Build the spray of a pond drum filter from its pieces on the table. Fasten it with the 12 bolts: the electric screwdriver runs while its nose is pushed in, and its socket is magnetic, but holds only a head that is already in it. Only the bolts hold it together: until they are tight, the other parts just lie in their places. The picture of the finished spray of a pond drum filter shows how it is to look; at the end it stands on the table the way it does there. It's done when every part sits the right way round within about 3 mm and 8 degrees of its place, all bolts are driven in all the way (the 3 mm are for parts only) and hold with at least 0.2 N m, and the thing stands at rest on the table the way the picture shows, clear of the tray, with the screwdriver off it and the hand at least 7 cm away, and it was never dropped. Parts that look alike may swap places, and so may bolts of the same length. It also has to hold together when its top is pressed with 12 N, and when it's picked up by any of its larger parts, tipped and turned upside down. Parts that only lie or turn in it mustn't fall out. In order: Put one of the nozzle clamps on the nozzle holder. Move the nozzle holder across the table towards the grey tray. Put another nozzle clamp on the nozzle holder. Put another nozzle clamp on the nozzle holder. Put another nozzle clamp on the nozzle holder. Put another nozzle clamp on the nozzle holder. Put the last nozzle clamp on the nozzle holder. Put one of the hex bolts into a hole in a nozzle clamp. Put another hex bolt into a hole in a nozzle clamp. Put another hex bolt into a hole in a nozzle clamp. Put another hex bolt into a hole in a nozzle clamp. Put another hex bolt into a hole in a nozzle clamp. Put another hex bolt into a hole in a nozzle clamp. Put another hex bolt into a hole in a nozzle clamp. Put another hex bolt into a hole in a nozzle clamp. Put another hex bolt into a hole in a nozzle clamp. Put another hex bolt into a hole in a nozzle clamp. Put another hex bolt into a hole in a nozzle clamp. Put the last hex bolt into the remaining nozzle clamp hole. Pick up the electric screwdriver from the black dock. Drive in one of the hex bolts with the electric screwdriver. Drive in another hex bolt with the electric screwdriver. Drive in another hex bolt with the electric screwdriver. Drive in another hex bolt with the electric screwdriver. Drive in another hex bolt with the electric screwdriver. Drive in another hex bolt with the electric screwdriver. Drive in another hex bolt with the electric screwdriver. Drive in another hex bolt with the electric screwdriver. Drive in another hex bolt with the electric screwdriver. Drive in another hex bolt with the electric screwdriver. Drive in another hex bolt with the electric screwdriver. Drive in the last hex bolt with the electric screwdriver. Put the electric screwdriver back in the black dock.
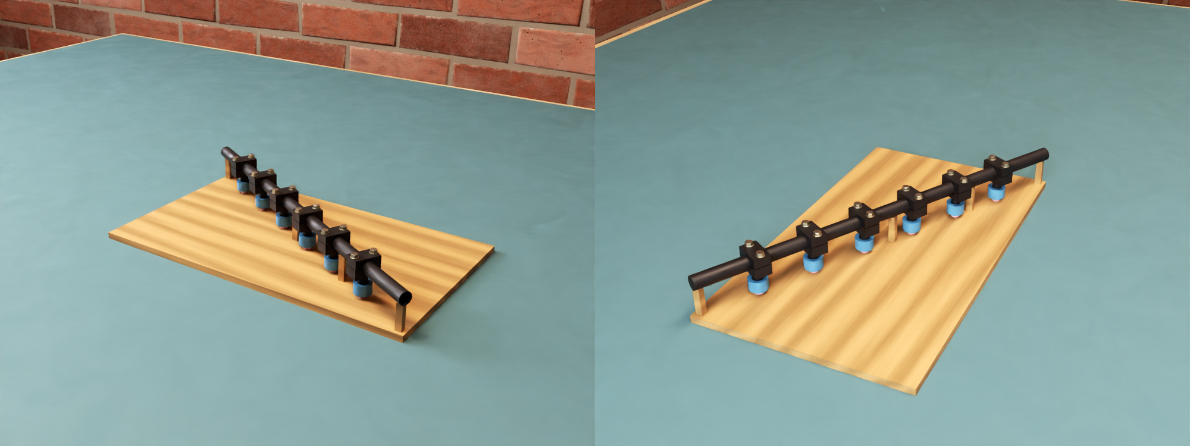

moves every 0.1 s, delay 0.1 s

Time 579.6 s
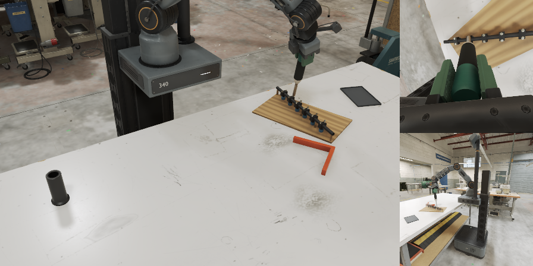C535 R587629549521588542538532413031e511544561

R509488514483500505500
R507488517480499503500
R503490516481499501500
R500493511487500499500
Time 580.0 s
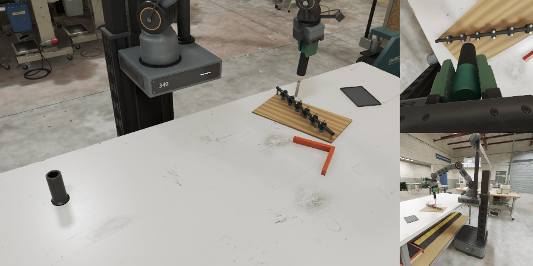C535 R591625555515597517538511408031e510541568

R499496506493500499500
R499498503497500500500
hold
R499499500
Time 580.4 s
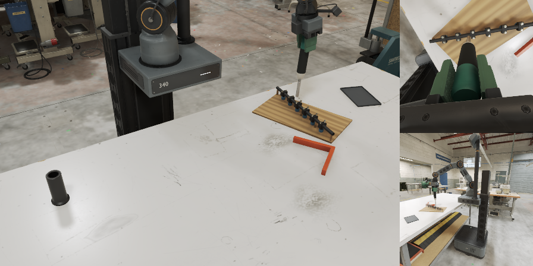C535 R590623558516598507537501407031e508538573

hold
hold
R500499500499500500500
hold
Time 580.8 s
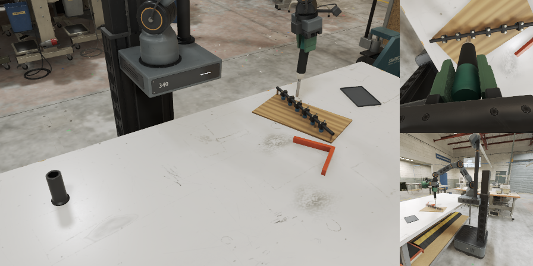C535 R590624557516598507537501407031e508538573

hold
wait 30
R502499499
R505501497
R507502496
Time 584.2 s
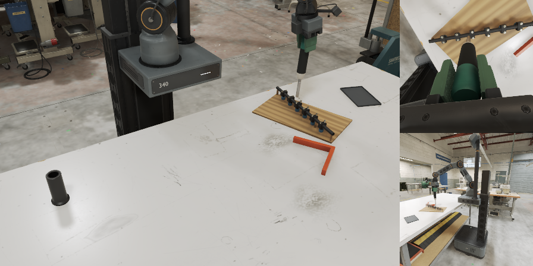C535 R591624557516598507537500407031e508538573

R508502496
R506501497
hold
R500500499
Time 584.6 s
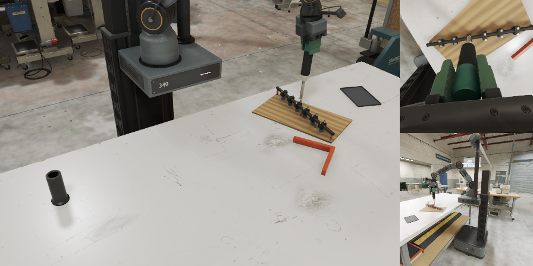C535 R594625556516598507537500407031e511541572

R499501500
hold
hold
hold
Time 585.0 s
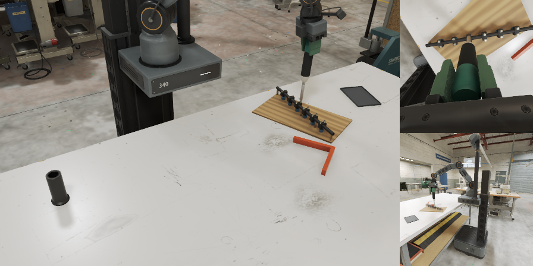C535 R594626556516598507537500407031e511541572

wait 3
R500500499
hold
R500501500
R500501500
R500501500
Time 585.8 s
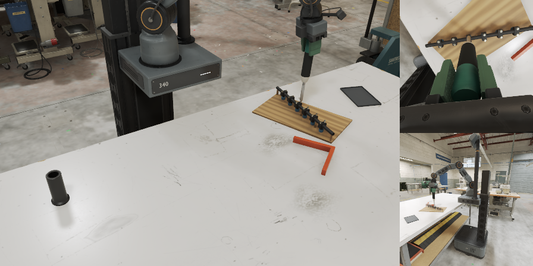C535 R594626555516598507537500407031e512541572

R500501500
R499501500
R500499500
R499499500
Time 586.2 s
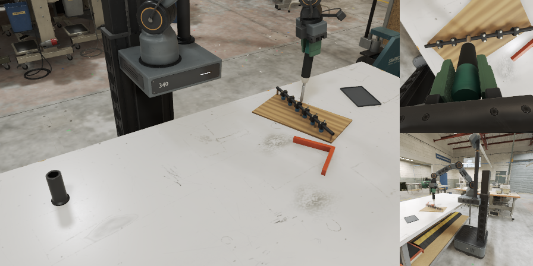C535 R594627555517598506537499407031e512541572

hold
hold
R500499500
hold
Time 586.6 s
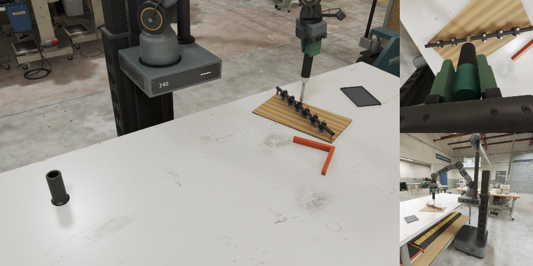C535 R594627555517598507537500407031e512541572

hold
hold
R499501501
R499503501
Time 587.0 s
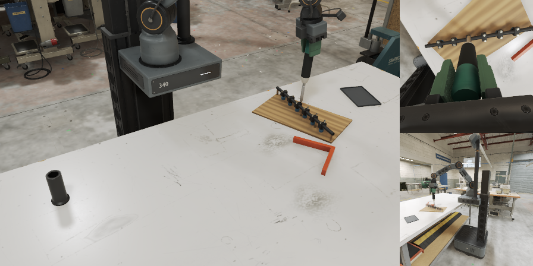C535 R594627555516598506537500407031e512541572

R499504501
R499504501
R499504501
R498504501
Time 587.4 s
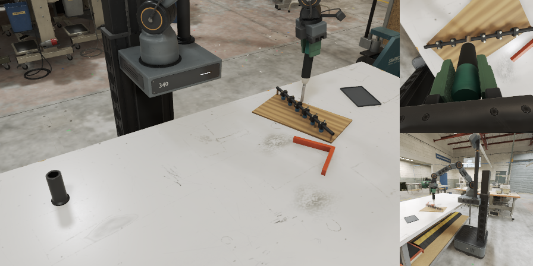C535 R594627555517598506537499407031e512541572

hold
hold
hold
hold
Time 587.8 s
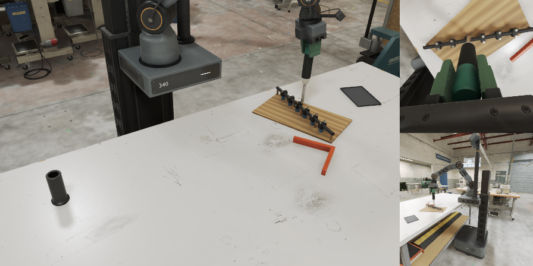C535 R594627555518598505537498407031e511541572

hold
hold
hold
hold
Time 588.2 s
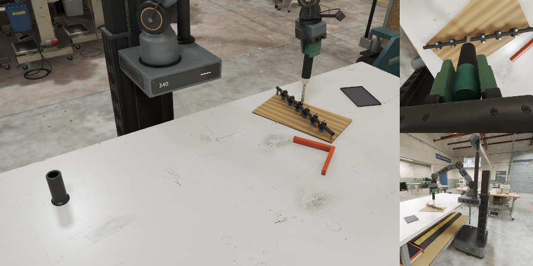C535 R594627555518598505537498407031e511541572

R498502501
R499501501
hold
R498501501
hold
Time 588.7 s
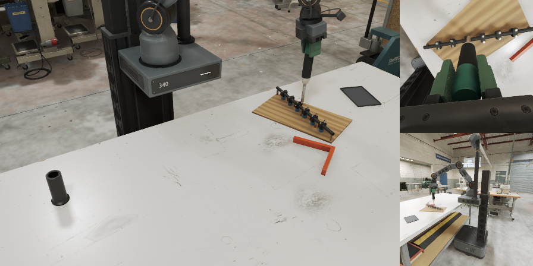C535 R594627555518598505537498407031e512541572

hold
hold
R499502501
hold
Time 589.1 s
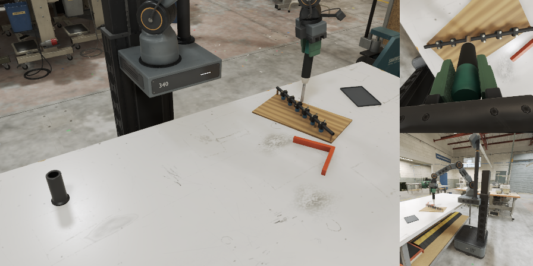C535 R594627555517598506537499407031e511541572

hold
hold
hold
hold
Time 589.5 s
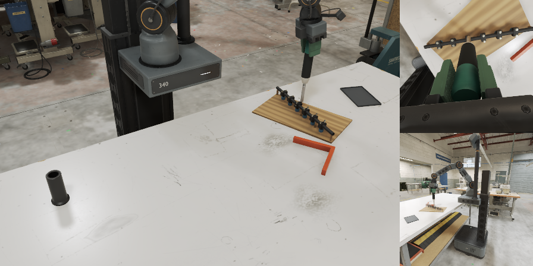C535 R594627555517598506537499407031e511541572

R498502502
R498501503
hold
hold
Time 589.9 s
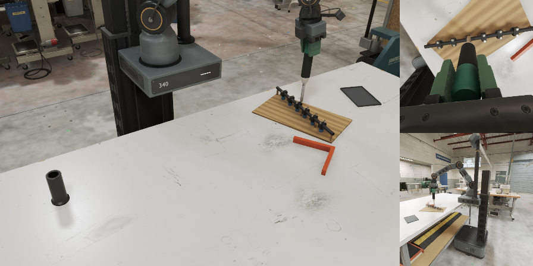C535 R594627556517598506537499407031e511541572

hold
hold
hold
hold
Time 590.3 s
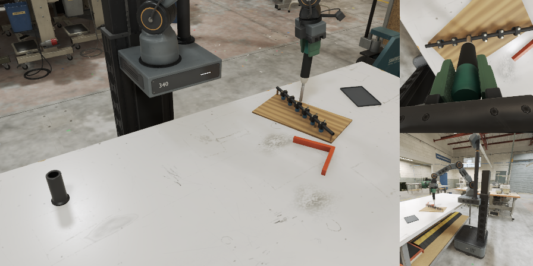C535 R594627556517598506537499407031e512541572

hold
hold
R500502500
R500503500
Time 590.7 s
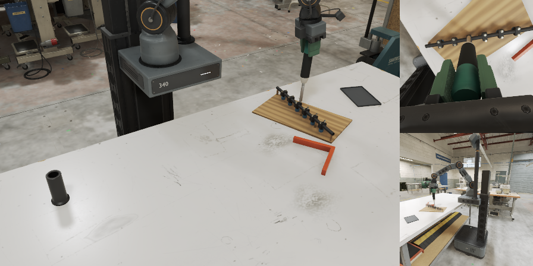C535 R594627556517598506537499407031e512541572

R500504500
R501504499
hold
hold
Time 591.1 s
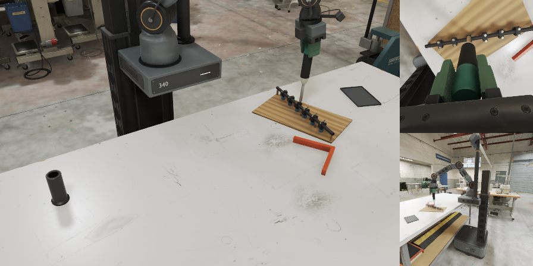C535 R594627556516598506537500407031e512541572

hold
hold
hold
hold
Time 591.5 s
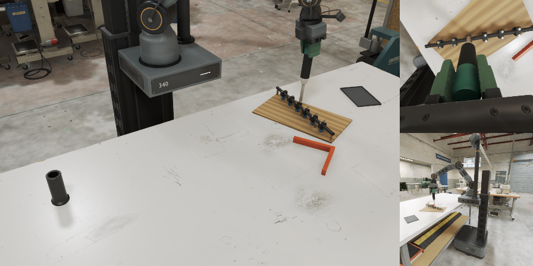C535 R594628556516598507537500407031e512541572

hold
hold
R500503500
R500504500
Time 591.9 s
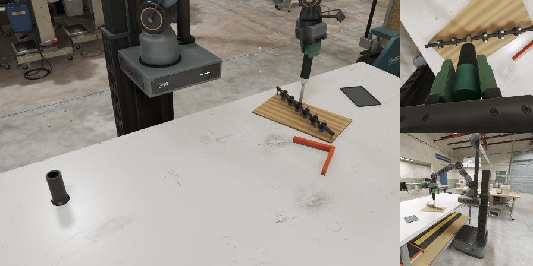C535 R594628556516598507537500407031e512541572

hold
hold
hold
hold
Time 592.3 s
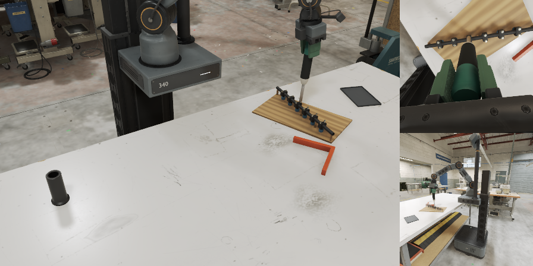C535 R594628556516598507537500407031e512541572

R501504500
hold
hold
hold
